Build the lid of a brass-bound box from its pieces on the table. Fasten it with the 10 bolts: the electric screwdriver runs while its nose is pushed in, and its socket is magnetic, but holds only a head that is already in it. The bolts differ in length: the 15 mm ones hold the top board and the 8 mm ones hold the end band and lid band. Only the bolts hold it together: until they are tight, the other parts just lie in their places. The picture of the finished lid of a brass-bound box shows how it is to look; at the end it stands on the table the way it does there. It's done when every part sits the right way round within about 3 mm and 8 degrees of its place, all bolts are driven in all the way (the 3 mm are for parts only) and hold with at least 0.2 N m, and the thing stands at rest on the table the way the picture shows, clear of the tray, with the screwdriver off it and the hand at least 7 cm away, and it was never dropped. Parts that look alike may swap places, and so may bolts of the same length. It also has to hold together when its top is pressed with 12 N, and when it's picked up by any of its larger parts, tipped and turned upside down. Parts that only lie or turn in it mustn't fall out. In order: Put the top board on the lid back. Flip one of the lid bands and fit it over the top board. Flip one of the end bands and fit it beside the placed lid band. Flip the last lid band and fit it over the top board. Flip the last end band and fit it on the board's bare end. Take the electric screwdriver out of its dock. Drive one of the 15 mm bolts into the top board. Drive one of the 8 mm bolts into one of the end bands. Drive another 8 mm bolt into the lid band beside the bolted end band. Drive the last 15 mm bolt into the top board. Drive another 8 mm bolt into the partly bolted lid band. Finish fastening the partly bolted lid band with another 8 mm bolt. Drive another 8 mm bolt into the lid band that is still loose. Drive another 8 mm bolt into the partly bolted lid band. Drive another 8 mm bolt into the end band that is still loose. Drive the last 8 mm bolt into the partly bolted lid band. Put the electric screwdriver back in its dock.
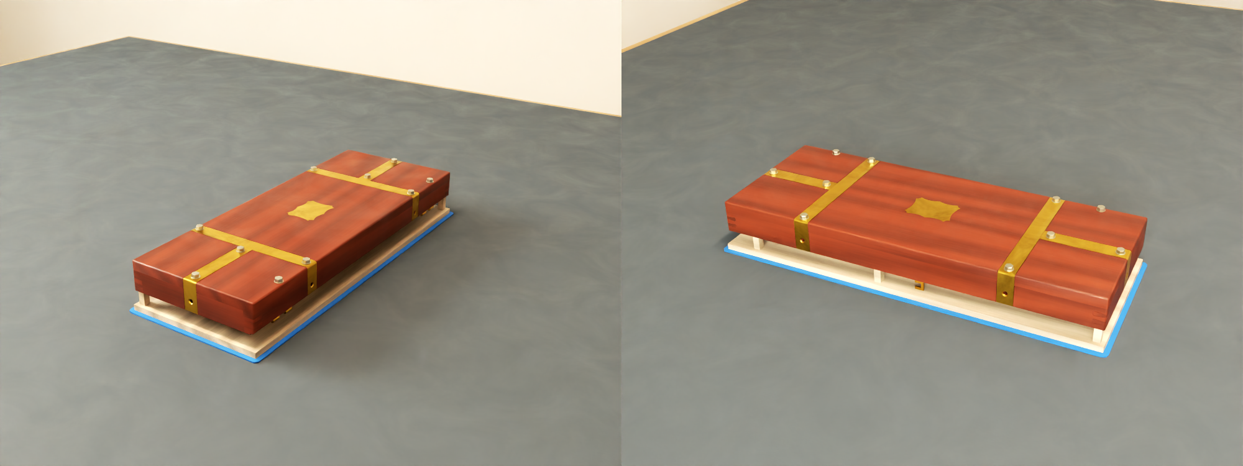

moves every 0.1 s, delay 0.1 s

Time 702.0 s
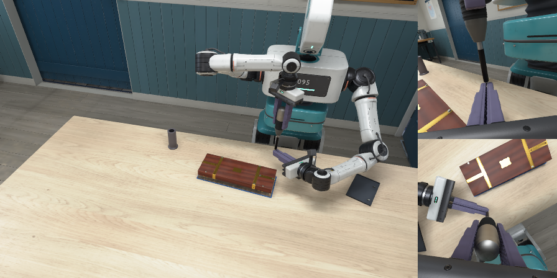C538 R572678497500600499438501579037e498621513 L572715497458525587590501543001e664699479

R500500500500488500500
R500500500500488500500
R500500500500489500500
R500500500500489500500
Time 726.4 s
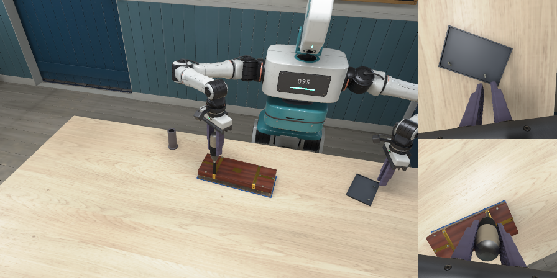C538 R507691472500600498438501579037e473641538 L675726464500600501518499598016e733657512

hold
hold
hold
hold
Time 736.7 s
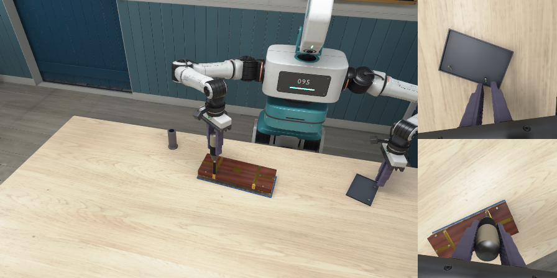C538 R506691472500600498439501580037e473641538 L672727465501600501517499598016e732658511

R501477500 L487508502500499500500
R500477500 L491509501
R500479500 L495510500500499500495
R500482500 L498508500
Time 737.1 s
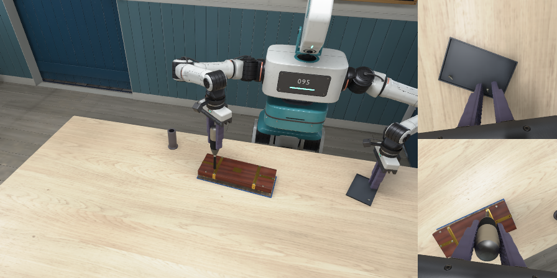C538 R506682472501600498439502580037e473639537 L668731465501600501516499599019e730662507

R500488500 L499506500
R500493500 L500504500
L500502500500500500494
hold
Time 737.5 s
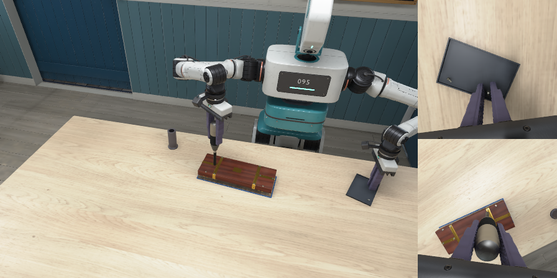C538 R507678472501600498439502579037e474637536 L667733465501600501515499599007e730663506

L500501500500500500497
hold
hold
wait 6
Re501522490 Le499511503
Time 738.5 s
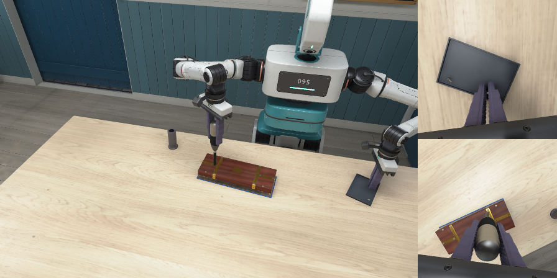C538 R507678472501600498439502580037e474637536 L667733465501600501515499599006e730663506

hold
L501499501
L500496501
L497494504
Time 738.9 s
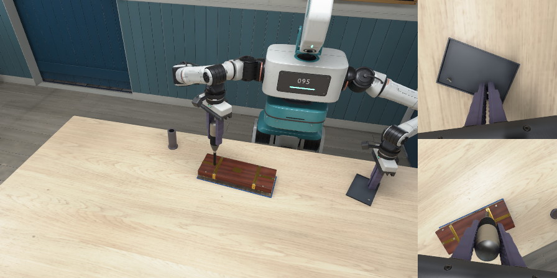C538 R506678472501600498439502580037e474643534 L667733465501600501515499599006e729666507

L494494508
L492497510
L491501510
L493505507
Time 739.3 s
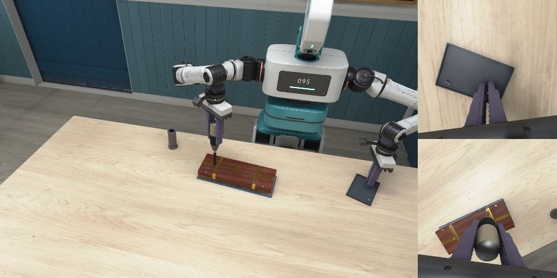C538 R506678472501600498439502580037e474642534 L665731468501600501515499599006e729665507

L498506502
L500504500
L500502500500500500504
hold
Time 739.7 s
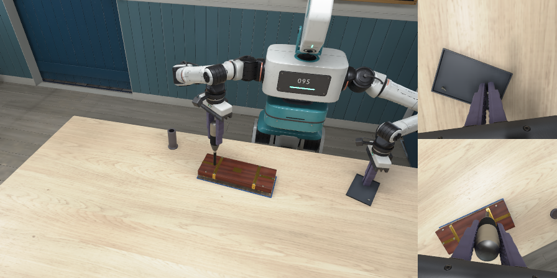C538 R507678472501600498439502580037e474642534 L663733470501600501515499599006e729667506

hold
hold
L500500500500500500504
L500498500
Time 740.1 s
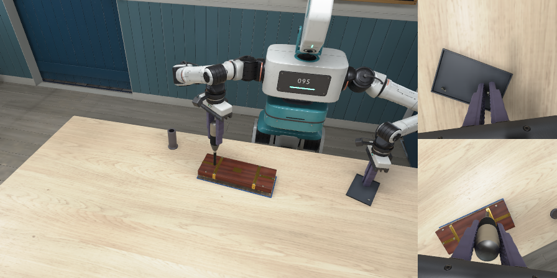C538 R507678472501600498439502580037e474642534 L663733470501600501515499599010e729667506

L500495500
L501489501
L501485501
L500486500
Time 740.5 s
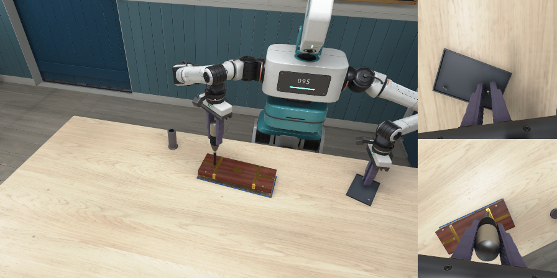C538 R506678472501600498439502580037e474642534 L663731470501600501515499599014e729666506

L500490500500500500505
L500494500
hold
hold
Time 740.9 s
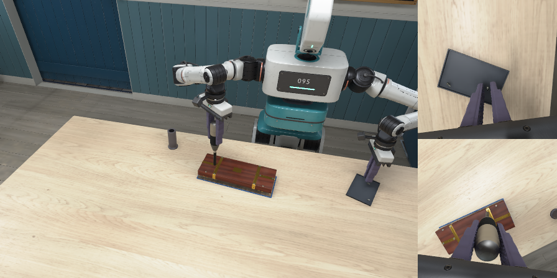C538 R506678472501600498439502580037e474642534 L663726470501600501515499599014e729665506

L500501500501500500505
L500500500501500500497
L500500500
hold
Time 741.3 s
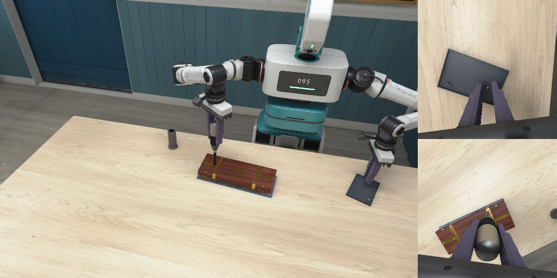C538 R506678472501600498439502580037e474642534 L663726470501600502515498599016e729665505

hold
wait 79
L503500499499501500500
L507499499499502500503
L510499498500503500503
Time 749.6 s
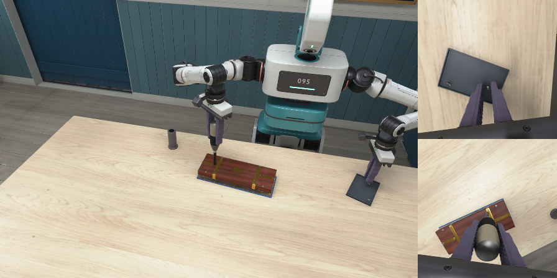C538 R506678472501600498439502580037e474642534 L664726469501600501516499599016e729665506

L513499498501504501503
L513500498500504500503
L512500498500503500495
L507500499500502500500
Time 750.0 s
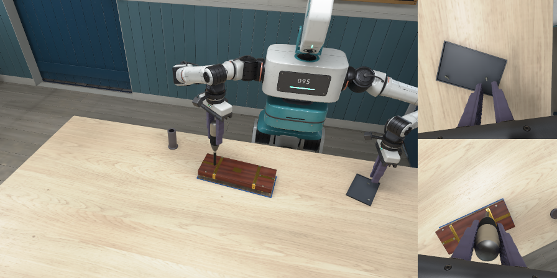C538 R507678472501600498439502580037e474642534 L669726469501600501522499598019e732661510

L504500499
L501500500500500500505
hold
hold
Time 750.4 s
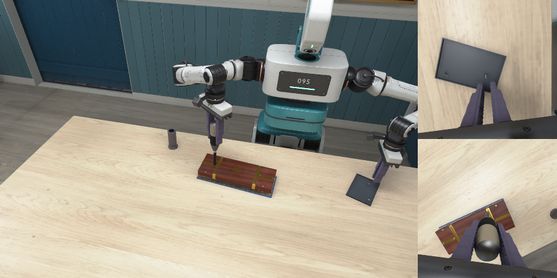C538 R506678472501600498439502580037e474642534 L671726468500600502523498597014e732660511

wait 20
L500500500500500500503
L499502500500499500500
L498505500500498500496
L497509501500496500500
L496512502499495500500
L497512501499496500500
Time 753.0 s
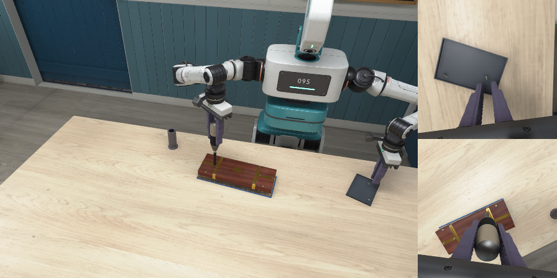C538 R506678472501600498439502580037e474642534 L670728468501600502520498598015e732661511

L498511501
L499508500
L500506500
hold
